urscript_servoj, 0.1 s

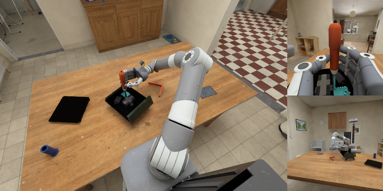R joints 52 61 39 87 -5 122 -81, 541 5 225, -27 96 2, 96 27 -4, 23, tips 0 -26 175, 30 20 178, 0 20 178, -30 21 178. Torso joints 671. Base. Camera 8 125 774, 56 -26 -79, -42 -91 0
servoj([0.9003, 1.0699, 0.6889, 1.5224, -0.0954, 2.1334, -1.4166])
rq_move(217)
set_thumb([0.000, -0.026, 0.175])
set_index([0.030, 0.020, 0.178])
set_middle([0.000, 0.020, 0.178])
set_ring([-0.030, 0.021, 0.178])
set_torso([0.671])
set_base([0.000, 0.000, 0.0000])

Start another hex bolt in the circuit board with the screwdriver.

servoj([0.8975, 1.0720, 0.6865, 1.5271, -0.0899, 2.1258, -1.4172])
rq_move(242)
set_thumb([0.000, -0.003, 0.167])
set_index([0.030, 0.008, 0.173])
set_middle([0.000, 0.007, 0.174])
set_ring([-0.030, 0.009, 0.173])
set_base([0.000, 0.000, -0.0003])
